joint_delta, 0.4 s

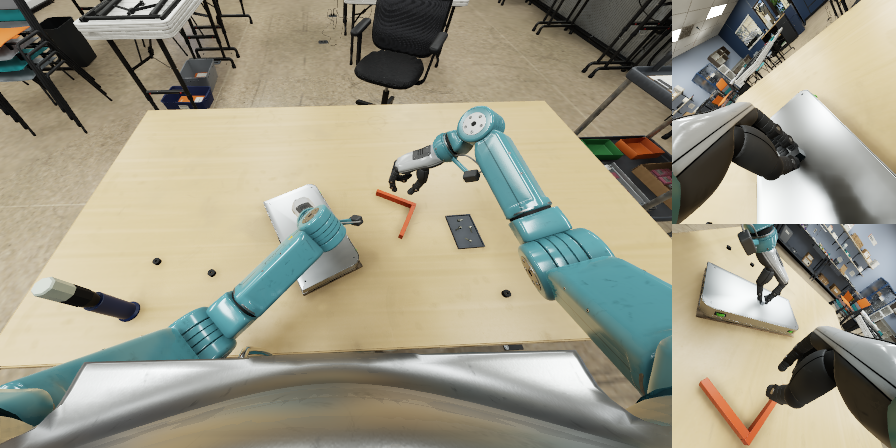R joints 47 24 -25 74 67 -85 -57, 543 -191 886, 0 0 -100, 25 97 0, 15, tips 16 26 124, 16 67 125, 6 44 74. L joints 24 0 -47 95 -30 -93 72, 479 68 819, 13 6 -99, -86 -50 -14, 5, tips 16 -32 124, 25 -52 126, 7 -53 125. Torso joints 327. Base. Head -1 58. Camera 130 -2 1369, 53 -1 -84, -2 -100 0

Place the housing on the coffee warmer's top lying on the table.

R500500500499500500500499t500500500i500500500m500500500 L501495493488488499505495t503484495i498506498m499507496 B500500500
